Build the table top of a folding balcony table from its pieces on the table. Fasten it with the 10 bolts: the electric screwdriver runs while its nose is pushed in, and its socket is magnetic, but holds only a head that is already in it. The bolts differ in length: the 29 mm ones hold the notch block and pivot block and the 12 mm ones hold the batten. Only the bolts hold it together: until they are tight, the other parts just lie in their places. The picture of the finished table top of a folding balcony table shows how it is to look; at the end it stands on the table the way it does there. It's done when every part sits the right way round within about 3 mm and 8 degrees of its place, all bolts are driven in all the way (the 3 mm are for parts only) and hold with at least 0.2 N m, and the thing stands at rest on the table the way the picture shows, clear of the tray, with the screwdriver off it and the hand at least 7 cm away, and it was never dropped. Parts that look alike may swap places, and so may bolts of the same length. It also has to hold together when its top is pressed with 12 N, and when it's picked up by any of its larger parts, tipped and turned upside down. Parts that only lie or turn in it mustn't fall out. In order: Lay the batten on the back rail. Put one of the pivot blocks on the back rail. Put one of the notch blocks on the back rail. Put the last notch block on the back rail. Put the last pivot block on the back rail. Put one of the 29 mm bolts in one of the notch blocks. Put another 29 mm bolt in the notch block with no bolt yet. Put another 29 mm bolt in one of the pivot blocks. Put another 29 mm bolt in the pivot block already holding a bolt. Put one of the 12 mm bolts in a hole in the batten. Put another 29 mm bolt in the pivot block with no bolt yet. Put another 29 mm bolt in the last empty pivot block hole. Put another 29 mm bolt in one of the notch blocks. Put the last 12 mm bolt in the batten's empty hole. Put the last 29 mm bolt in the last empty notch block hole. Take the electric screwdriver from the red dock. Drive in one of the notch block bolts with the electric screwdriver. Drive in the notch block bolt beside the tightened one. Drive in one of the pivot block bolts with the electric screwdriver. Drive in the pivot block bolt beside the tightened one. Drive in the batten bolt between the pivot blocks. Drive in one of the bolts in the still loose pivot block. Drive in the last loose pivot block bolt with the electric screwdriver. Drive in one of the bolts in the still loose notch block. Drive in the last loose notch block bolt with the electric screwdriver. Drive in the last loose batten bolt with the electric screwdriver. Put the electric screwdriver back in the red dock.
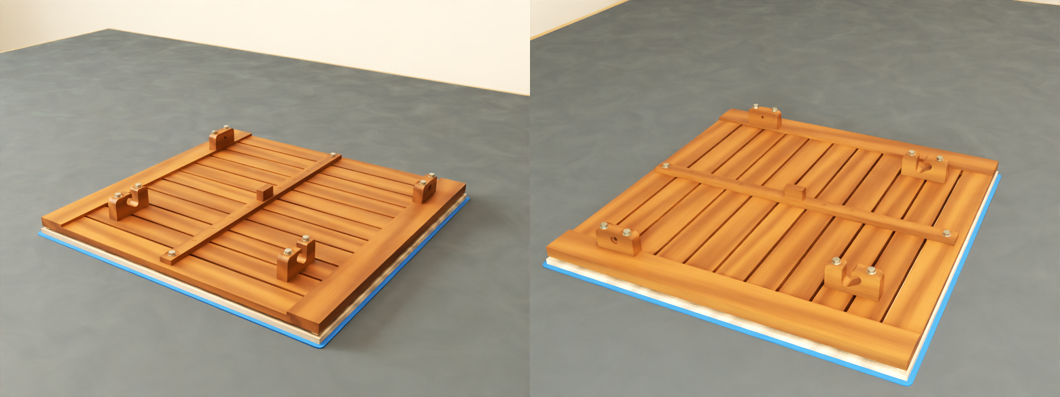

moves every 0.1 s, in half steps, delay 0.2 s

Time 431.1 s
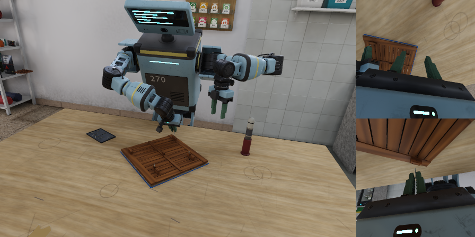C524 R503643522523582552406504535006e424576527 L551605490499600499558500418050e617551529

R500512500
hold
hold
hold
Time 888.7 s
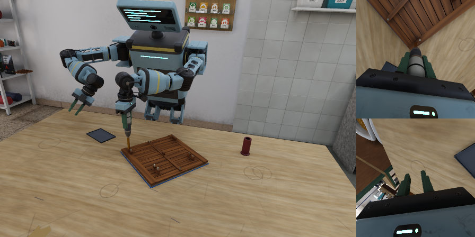C524 R359631539445577467581559505028e334570609 L447623490500600500474500403031e510574531

hold
L500512500
hold
L500514500
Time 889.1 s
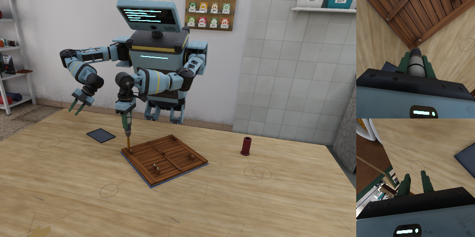C524 R359631539445577467581559505028e334570609 L447623490500600500474500403031e510575531

hold
hold
hold
hold
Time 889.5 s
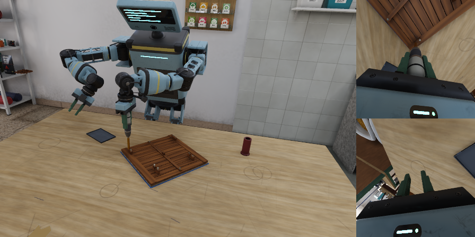C524 R359631539445577467581559505028e334570609 L447623490500600500474500403031e510575531

hold
L502512500
hold
hold
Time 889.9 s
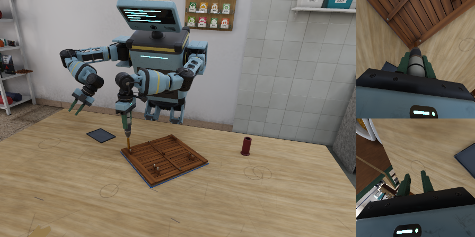C524 R359631539445577467581559505028e334570609 L447623490500600500474500403031e510575531

hold
hold
hold
hold
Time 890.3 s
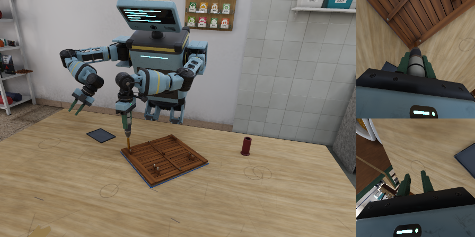C524 R359631539445577467581559505028e334570609 L447623490500600500474500403031e510575531

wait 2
L500502500
L500484500
L500478500
L500482500
hold
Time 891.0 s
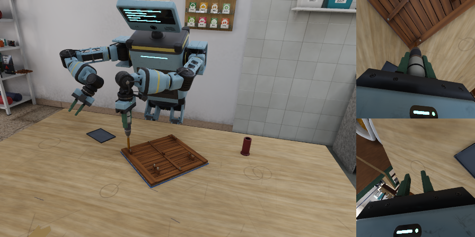C524 R359631539446577467581559505028e334570609 L447621490500600500474500403031e510574531

hold
hold
hold
hold
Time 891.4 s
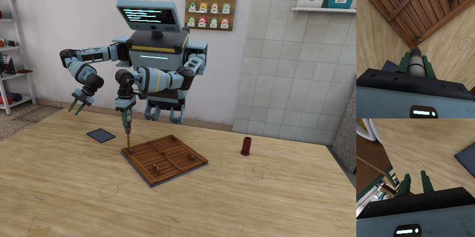C524 R359631539446577467581559505028e334570609 L447620490500600500474500403031e510573531

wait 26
L500496500
L502484501
L502468501
L502454500
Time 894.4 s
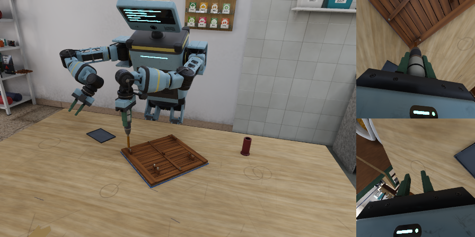C524 R359631539446577467581559505028e334570609 L447620490500600500474500403031e510573531

L501452498
L500462500
L500476500
hold
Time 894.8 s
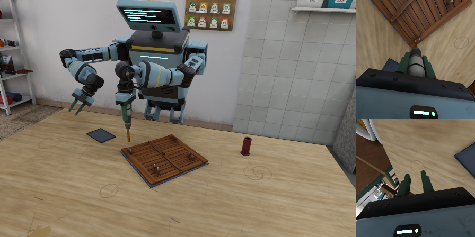C524 R359631539445577467581559505028e334570609 L447611489500600500474500403031e510568531

hold
hold
hold
hold
B506500500
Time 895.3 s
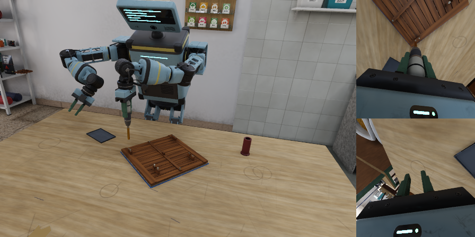C524 R359631539446577467581559505028e334570609 L447609489500600500474500403031e510568530

B520500500
B536500500
B546500499
B547500499
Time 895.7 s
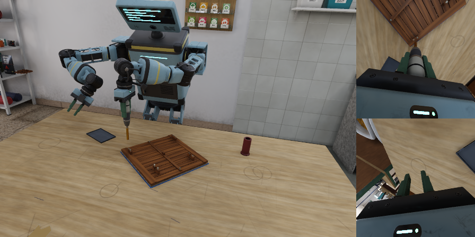C524 R357631533445577466581559504028e332570601 L446608483500600500474500404031e508568523

B539500500
B524500500
hold
hold
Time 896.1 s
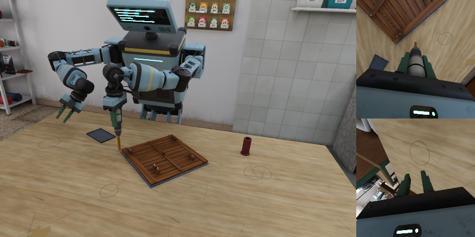C524 R352632514446577467581559505028e328570585 L441610464500600501474501404031e504568506

hold
hold
hold
hold
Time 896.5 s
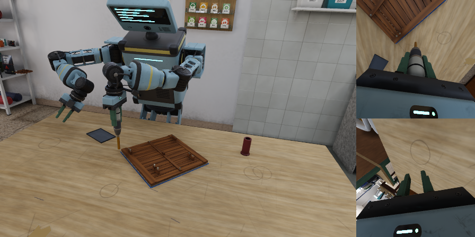C524 R353631516445577467581559504028e328570586 L441609466500600500474500404031e504568507

hold
hold
hold
hold
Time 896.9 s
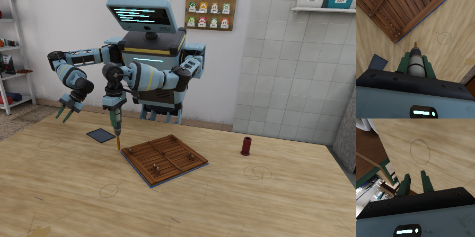C524 R353631516445577467581559504028e328570585 L441609466500600500474500404031e504568507

hold
L504498507
L509498518
L519500534
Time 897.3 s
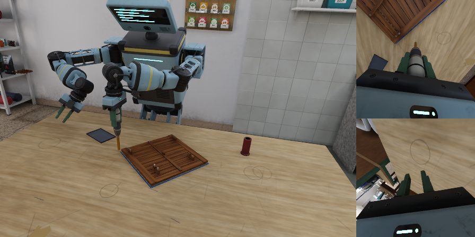C524 R353631516445577467581559504028e328570585 L441609466500600500474500404031e505568506

L528500553e559512487
L531504567e567506489
L530510573e564498492
L524520556
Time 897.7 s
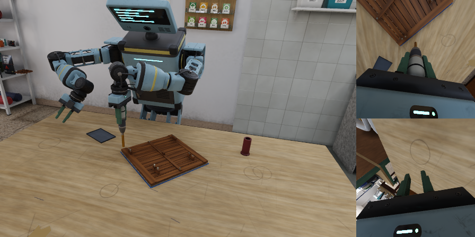C524 R353632516446577467581559505028e328570585 L446609475500600499474499404031e512570505

L514532530e527512500
L505532511
L503524503
L502512500
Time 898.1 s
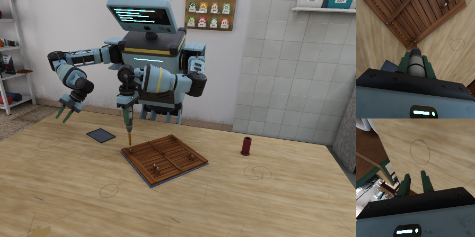C524 R353632516445577467581559505028e328570585 L450616485500600500474500404031e523573504

L500502500
hold
hold
hold
hold
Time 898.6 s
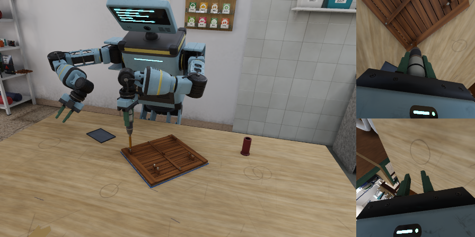C524 R353631516445577467581559504028e328570585 L450617485500600500474500404031e523574504

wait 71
L498502500
L498506499
L498508500
L500506500
L500506500
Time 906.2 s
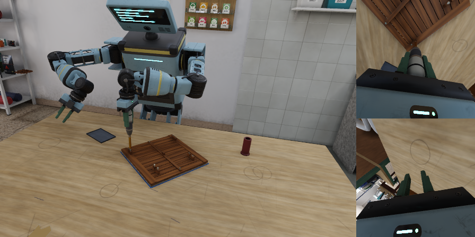C524 R353631516445577467581559504028e328570585 L450619485500600500474500404031e522574504

L500506500
L500504500
L500502500
L500502500
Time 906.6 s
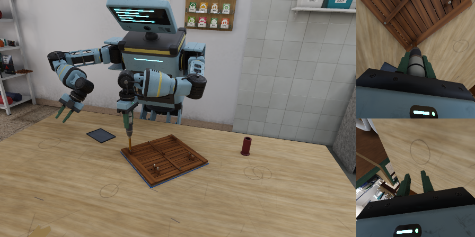C524 R353631516445577467581559504028e328570585 L450620485500600500474500404031e522575504

L500498500
hold
hold
hold
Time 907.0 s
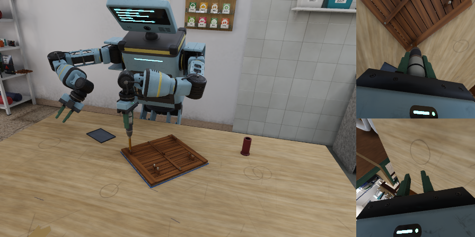C524 R353631516445577467581559504028e328570585 L450620485500600500474500404031e522575504

hold
hold
hold
hold
hold
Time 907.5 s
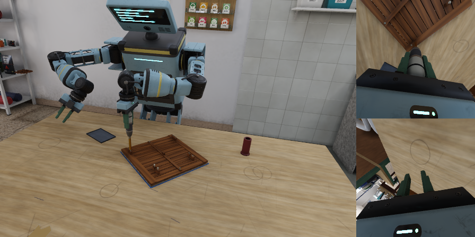C524 R353631516445577467581559504028e328570585 L450620485500600500474500404031e523575504

hold
L500500502
L500506502
L500510500
L500512500
L500512500
hold
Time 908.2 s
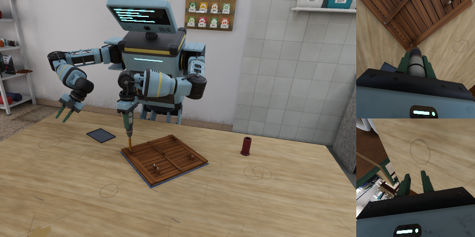C524 R353631516445577467581559504028e328570585 L450621485500600500474500404031e523575504

hold
L500508500
L500510500
L500510500
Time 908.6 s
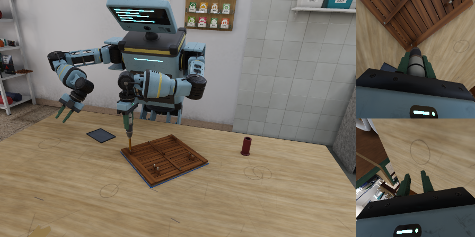C524 R353631516445577467581559504028e328570585 L450621485500600500474500403031e522576504

L500510502
L500510500
L500510500
L500510500
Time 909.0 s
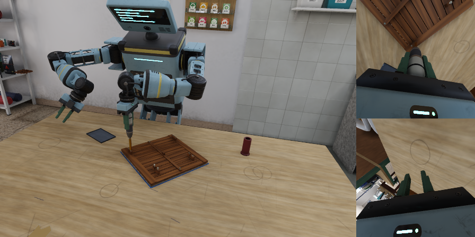C524 R353631516445577467581559504028e328570585 L450622485501600500474500404031e522576504

hold
L500512500
hold
hold
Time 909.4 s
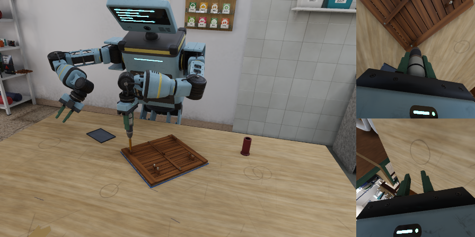C524 R353631516445577467581559504028e328570585 L450622485500600500474500404031e523576504

L502510500
hold
hold
L500512502
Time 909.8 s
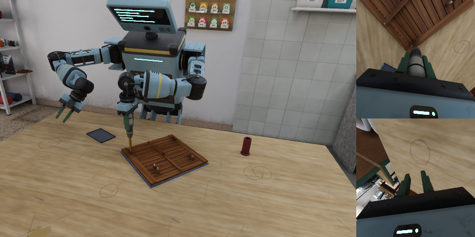C524 R353631516445577467581559504028e328570585 L450622485500600500474500404031e523576504

hold
hold
hold
hold
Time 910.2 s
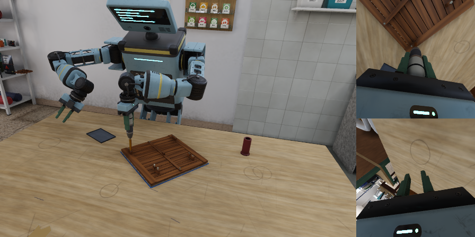C524 R353631516445577467581559504028e328570585 L450622485500600500474500404031e523576504

L500512500
hold
hold
hold
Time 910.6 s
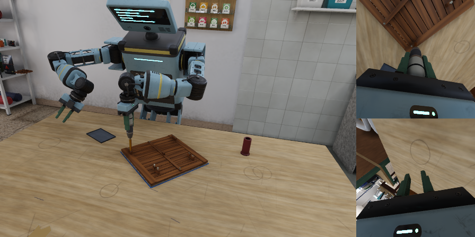C524 R353631516445577467581559504028e328570585 L450623485500600500474500404031e523576504

hold
L502512501
hold
hold
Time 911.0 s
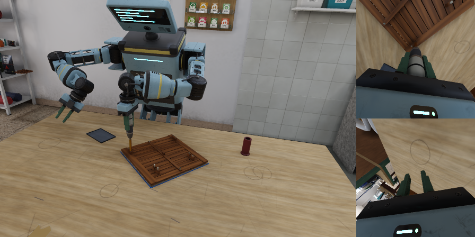C524 R353631516445577467581559504028e328570585 L450623485500600500474500404031e523576504

L500512500
hold
hold
hold
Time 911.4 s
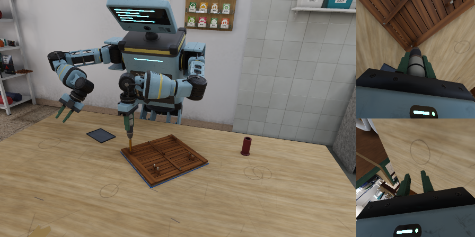C524 R353631516445577467581559504028e328570585 L450623485500600500474500404031e523577504

hold
L500512500
hold
hold
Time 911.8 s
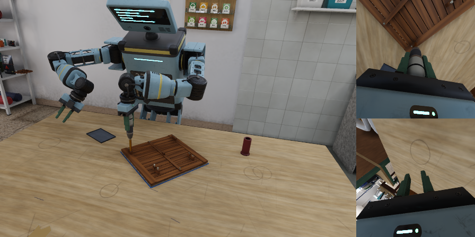C524 R353631516445577467581559504028e328570585 L450623485500600500474500404031e523577504

L500512502
hold
hold
L502512500
